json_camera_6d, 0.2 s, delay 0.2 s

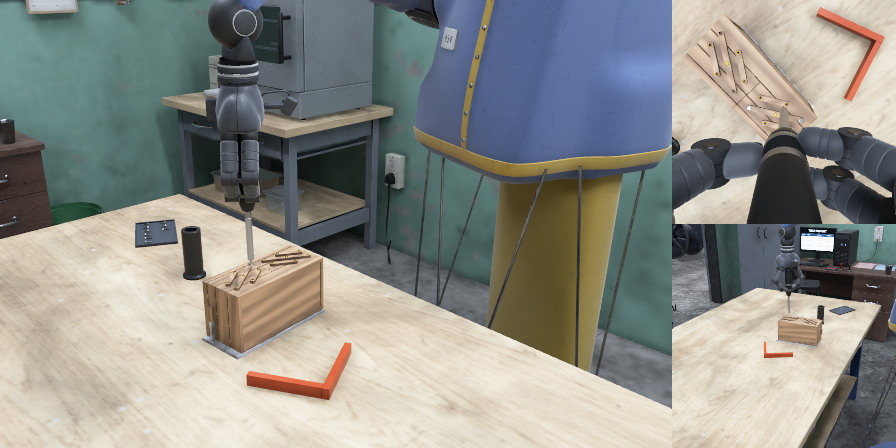R -144 -45 1013, -1 92 39, 6 39 -92, 16, tips 0 -24 159, 15 18 160, -15 12 160. Base. Camera 593, 0 -93 -37
{"arm": {"position": [-0.144, -0.045, 1.013], "rotation": [0.998, -0.018, 0.056, 0.058, 0.387, -0.920], "gripper": 0.016, "thumb": [0.000, -0.024, 0.159], "index": [0.015, 0.018, 0.160], "middle": [-0.015, 0.012, 0.160]}, "base": [0.000, 0.000, 0.000]}

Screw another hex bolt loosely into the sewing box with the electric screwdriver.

{"arm": {"position": [-0.143, -0.041, 1.014], "rotation": [0.998, -0.017, 0.056, 0.058, 0.387, -0.920], "gripper": 0.002, "thumb": [0.000, -0.012, 0.153], "index": [0.015, 0.004, 0.152], "middle": [-0.015, 0.006, 0.157]}, "base": [0.000, 0.000, 0.000]}
